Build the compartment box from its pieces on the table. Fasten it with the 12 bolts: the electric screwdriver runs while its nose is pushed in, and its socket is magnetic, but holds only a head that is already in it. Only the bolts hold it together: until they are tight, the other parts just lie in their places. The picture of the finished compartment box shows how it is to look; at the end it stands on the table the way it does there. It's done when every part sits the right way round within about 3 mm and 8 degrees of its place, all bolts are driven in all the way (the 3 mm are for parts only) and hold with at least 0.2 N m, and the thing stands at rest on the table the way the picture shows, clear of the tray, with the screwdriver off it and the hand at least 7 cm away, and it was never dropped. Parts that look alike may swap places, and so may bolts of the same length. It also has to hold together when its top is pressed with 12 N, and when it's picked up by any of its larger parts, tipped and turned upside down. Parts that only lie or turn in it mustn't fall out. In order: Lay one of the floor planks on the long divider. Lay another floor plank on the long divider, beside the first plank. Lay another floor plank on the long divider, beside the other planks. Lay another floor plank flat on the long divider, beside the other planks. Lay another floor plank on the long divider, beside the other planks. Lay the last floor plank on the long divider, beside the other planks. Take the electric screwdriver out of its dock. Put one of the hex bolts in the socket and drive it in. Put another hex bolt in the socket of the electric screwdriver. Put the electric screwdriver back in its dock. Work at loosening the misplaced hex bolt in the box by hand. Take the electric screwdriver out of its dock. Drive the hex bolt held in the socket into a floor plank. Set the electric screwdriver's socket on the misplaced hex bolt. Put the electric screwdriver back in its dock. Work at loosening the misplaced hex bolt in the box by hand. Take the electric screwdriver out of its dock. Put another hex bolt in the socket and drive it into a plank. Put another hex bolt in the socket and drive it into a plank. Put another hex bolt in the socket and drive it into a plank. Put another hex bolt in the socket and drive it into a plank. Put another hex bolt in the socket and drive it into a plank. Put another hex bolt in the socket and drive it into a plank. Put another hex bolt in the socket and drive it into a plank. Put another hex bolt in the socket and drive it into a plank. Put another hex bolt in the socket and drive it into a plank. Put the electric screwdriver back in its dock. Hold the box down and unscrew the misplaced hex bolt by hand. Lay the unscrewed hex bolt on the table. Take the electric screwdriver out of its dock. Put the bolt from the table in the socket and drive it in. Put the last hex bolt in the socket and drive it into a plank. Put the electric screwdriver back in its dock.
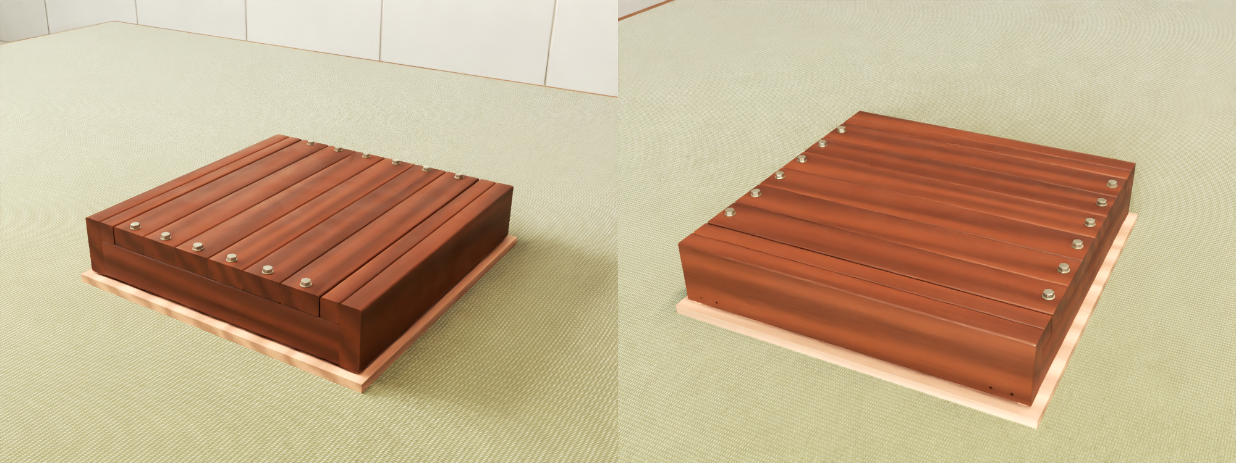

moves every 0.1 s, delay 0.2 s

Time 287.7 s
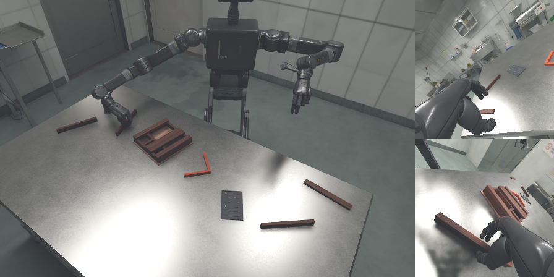C544 R379762556500600500596500472028t515525625i523568626m506568625r490540566l479539560e404704616 L601699509492595470528531591052t515487624i523419625m506420625r490460566l479461559e666672601

Rt500505500i500493500m500495500
Rt500505500i500493500m500495500
Rt500505500i500493500m500495500
Rt500500499i500498499m500495500
R501500500m500495500
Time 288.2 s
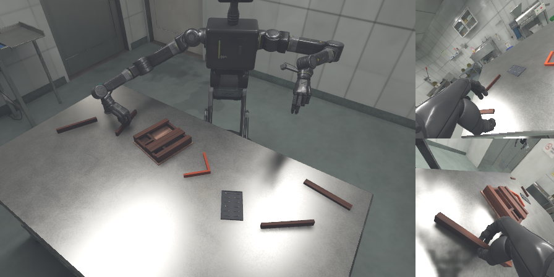C544 R379762556500600500596500472012t515532625i524558627m506560625r490540566l479539560e404704616 L601699509492595470528531591052t515487624i523419625m506420625r490460566l479461559e666672601

Rt500509498i499493498m500498499
Rt501518496i499490498m500497498r500500498l500500498
Rt502524493i498488497m500494496r500500497
Rt502523492i497487495m499492496r500500497l501500497
Rr500500497
